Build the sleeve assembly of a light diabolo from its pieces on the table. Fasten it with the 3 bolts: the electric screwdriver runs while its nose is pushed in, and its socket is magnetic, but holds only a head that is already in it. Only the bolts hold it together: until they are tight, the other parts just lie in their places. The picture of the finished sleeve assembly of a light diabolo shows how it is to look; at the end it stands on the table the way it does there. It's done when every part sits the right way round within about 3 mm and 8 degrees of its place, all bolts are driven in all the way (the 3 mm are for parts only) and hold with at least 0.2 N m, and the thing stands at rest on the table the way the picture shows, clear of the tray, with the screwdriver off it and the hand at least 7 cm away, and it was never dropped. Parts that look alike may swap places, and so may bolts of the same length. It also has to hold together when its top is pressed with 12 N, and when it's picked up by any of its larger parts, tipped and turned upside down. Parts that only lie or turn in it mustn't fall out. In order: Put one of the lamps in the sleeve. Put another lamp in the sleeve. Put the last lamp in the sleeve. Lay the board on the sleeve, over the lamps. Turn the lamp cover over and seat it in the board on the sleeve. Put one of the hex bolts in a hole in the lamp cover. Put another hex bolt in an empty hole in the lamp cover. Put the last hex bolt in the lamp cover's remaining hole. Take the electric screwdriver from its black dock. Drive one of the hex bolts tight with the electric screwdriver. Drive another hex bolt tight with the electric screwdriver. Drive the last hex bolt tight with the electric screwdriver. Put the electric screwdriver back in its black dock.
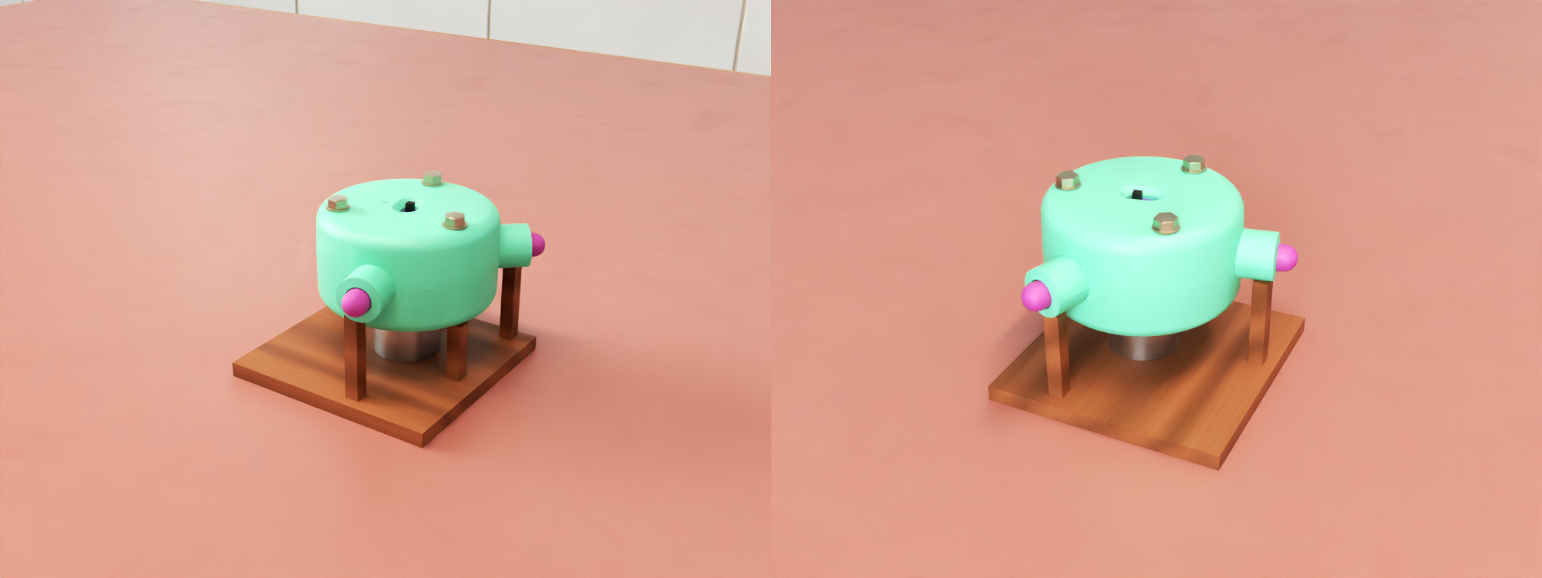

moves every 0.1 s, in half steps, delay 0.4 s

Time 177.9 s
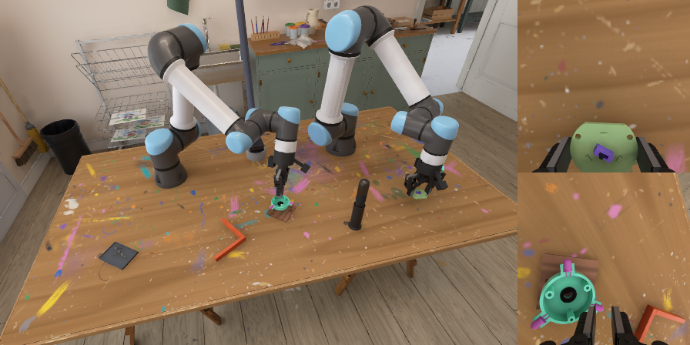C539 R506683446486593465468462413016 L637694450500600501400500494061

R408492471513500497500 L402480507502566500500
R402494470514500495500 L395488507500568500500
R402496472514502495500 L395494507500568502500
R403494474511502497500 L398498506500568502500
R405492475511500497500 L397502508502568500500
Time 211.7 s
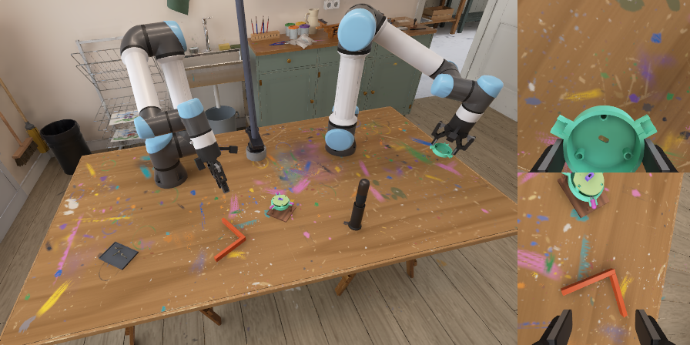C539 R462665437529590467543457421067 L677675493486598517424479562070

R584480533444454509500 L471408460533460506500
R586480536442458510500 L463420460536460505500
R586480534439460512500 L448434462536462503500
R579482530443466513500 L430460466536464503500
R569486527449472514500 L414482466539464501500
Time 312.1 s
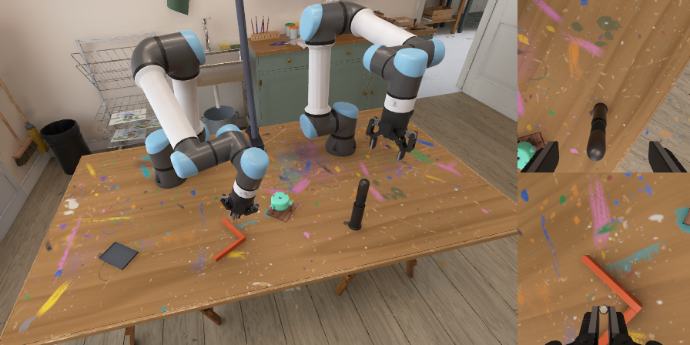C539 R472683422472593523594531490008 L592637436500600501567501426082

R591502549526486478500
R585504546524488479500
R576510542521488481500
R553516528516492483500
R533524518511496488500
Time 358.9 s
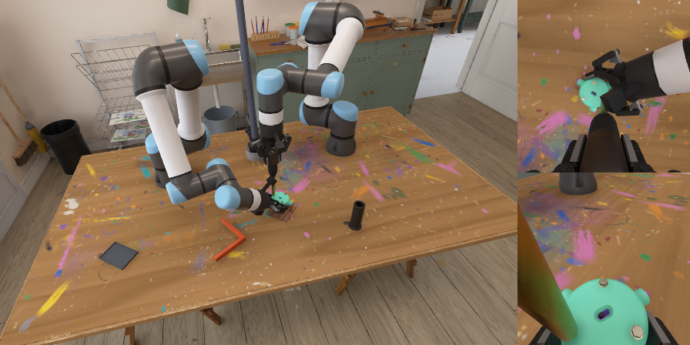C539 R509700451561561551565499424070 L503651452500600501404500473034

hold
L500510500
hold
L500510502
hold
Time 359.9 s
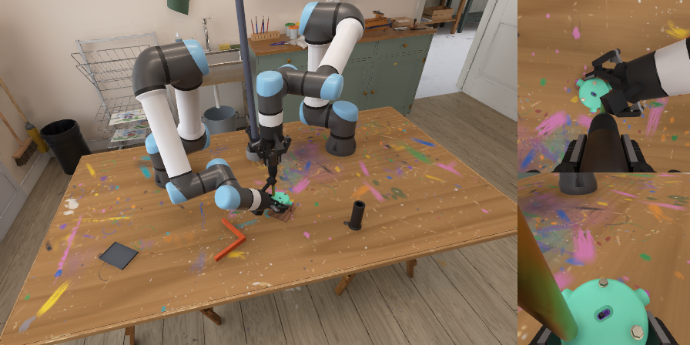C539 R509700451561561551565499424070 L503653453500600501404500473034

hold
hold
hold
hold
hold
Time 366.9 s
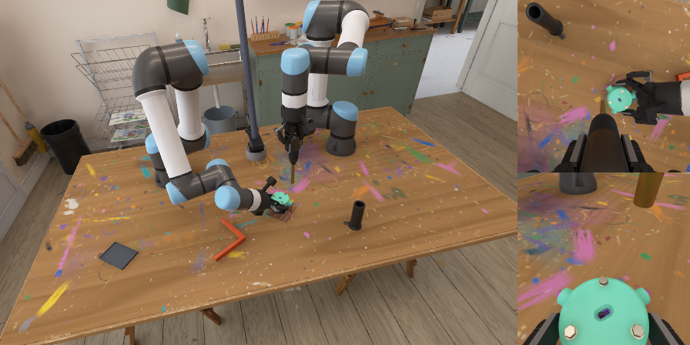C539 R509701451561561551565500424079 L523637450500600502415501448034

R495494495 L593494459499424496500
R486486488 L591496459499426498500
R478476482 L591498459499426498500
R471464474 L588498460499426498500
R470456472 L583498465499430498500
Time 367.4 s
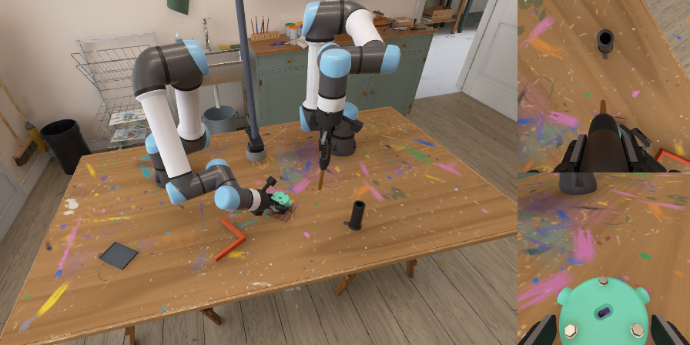C539 R509701451561561551565500424085 L548636439500600502468502405034

R470438472 L569502472499442498500
R470420472500498502500 L548510479499460498500
R471414474 L526512486499478498500
R474420481 L510510494
R479440486 L502504499
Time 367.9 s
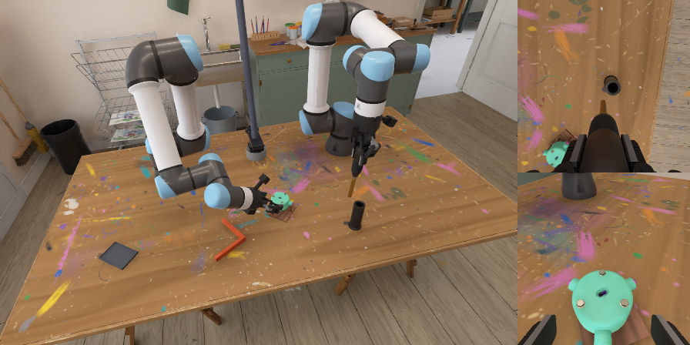C539 R502692445561561551564499423085 L571636429500600501535501406034

R488462491 L500502500500500500500
R495484497
hold
hold
hold
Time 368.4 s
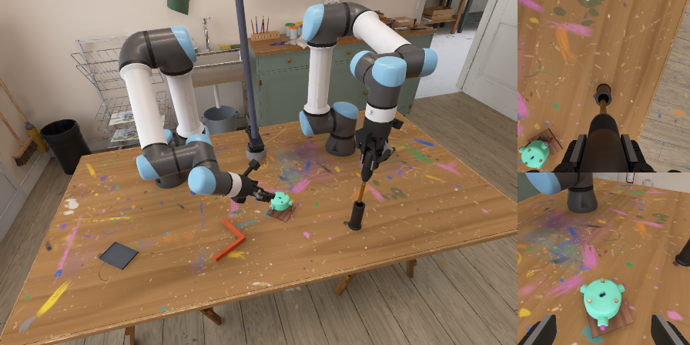C539 R495672440561562550564499423085 L577639427501600501548500412034

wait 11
L500504500500500498500
L500514500
L500530500501500496500
L500544500501500496500
L500558500
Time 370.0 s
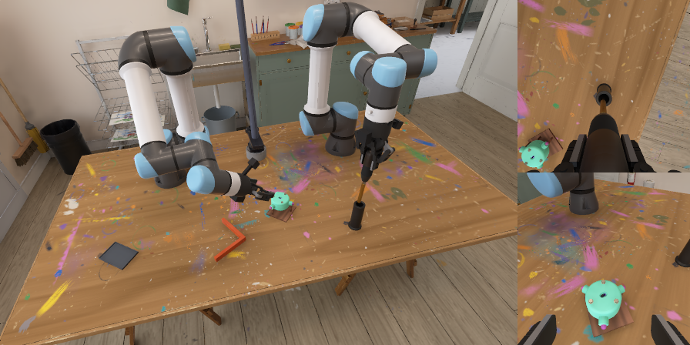C539 R495671439560561551565500424085 L576639427501600501548501412034

L500564500
L500566500
L500562500
L500552502
L500538502
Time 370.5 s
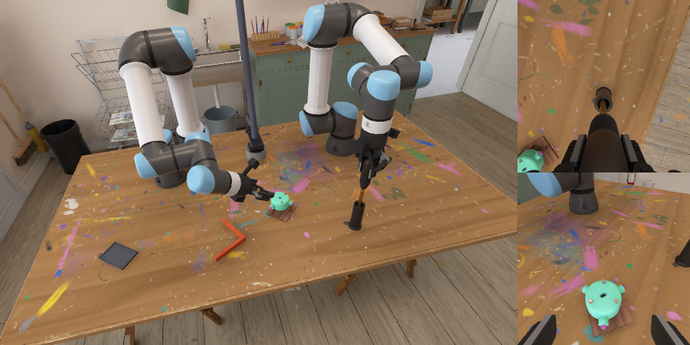C539 R495671439560561551565500424085 L576649427504600502548500412034

L500524500
L500520500
L500514500
L500512500
L500506500
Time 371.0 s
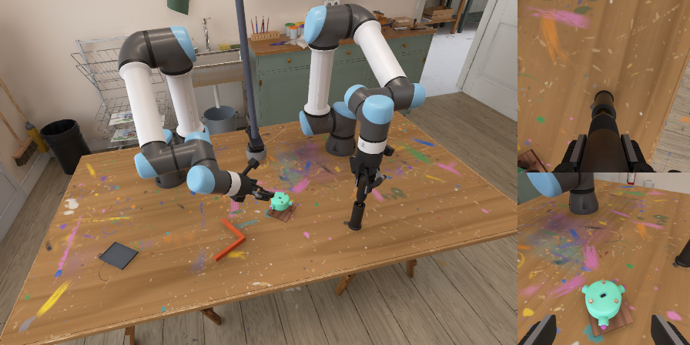C539 R495671439560561551565500424085 L576664427504600502548500412034

hold
L500498500
hold
hold
L500500500500500498529
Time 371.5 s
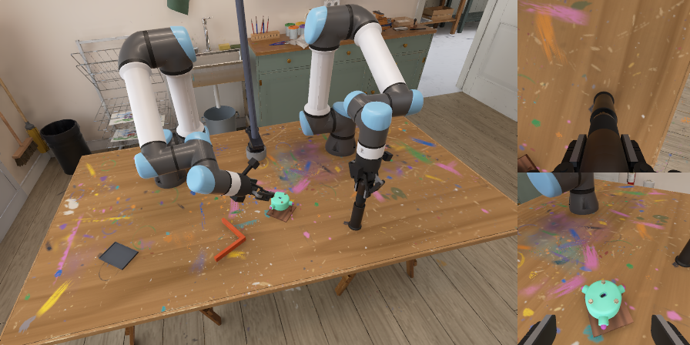C539 R495671439560561551565500424085 L576668427504600502548500412034

hold
L500500500500500500500
hold
L500496500
L500486500
L498474500
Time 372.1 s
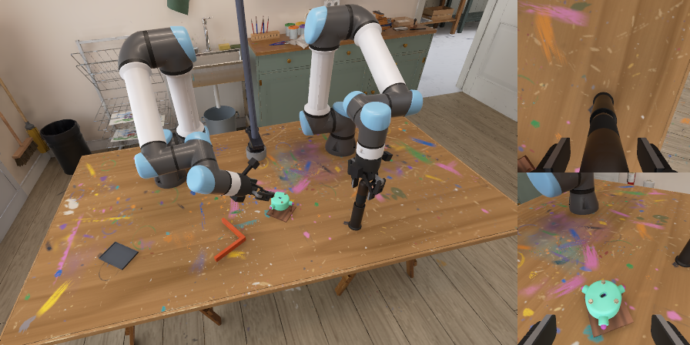C539 R495671439560561551565500424085 L576668427504600502548500412062

L496458499
L496444499
L498438500
L500442500
L500458500
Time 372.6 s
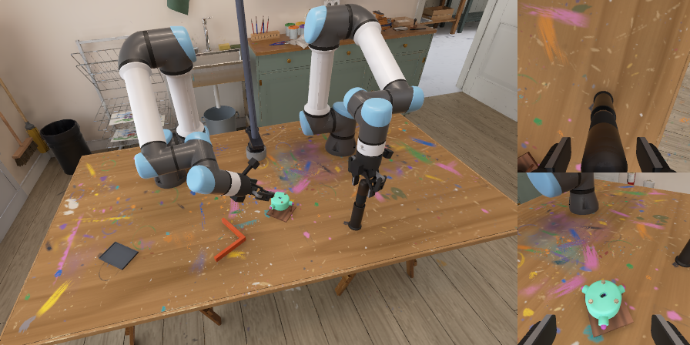C539 R495671439560561551565500424085 L576664427504600502548500412063

L500474500
L498488500
hold
hold
hold
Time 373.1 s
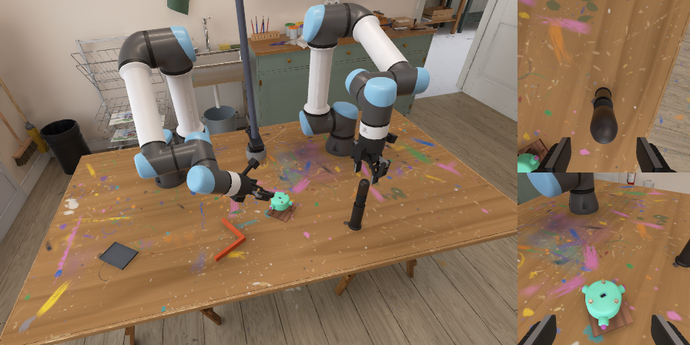C539 R495671439560561551565500424085 L576651427504600502548499412063

hold
hold
hold
hold
hold
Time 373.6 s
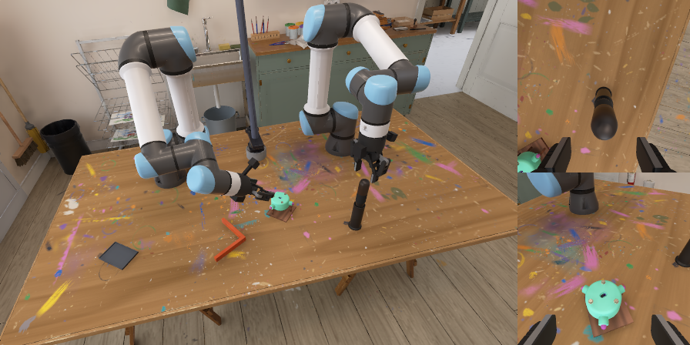C539 R495671439560561551565500424085 L576650427504600502548500412063

hold
hold
hold
hold
hold
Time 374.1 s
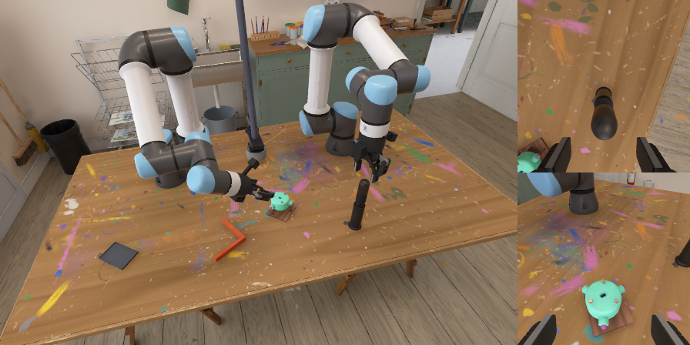C539 R495671439560561551565500424085 L576650427504600502548500412063

done
